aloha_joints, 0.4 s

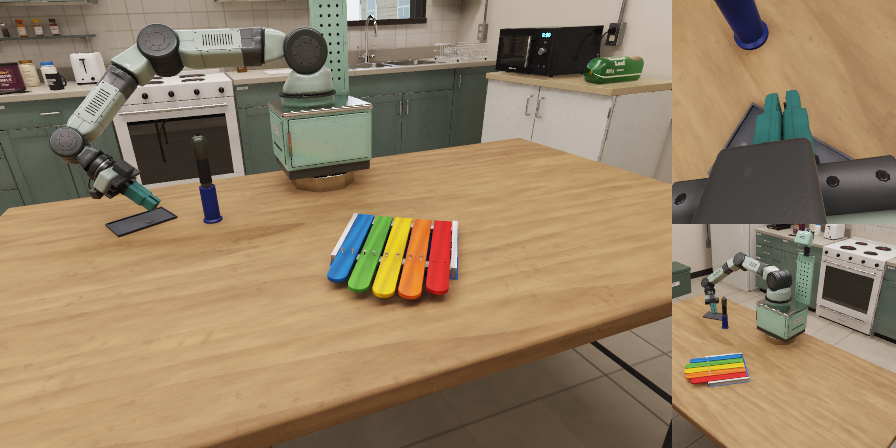R joints 102 83 36 62 -10 84 -139, 136 -479 59, 34 69 -64, 90 -45 0, 6. Camera 1168 -337 431, -86 28 -43, 32 95 -4
[1.773, 1.448, 0.631, 1.080, -0.170, 1.464, -2.433, 0.06]

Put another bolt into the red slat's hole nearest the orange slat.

[1.631, 1.302, 0.642, 1.344, -0.250, 1.229, -2.367, 0.00]
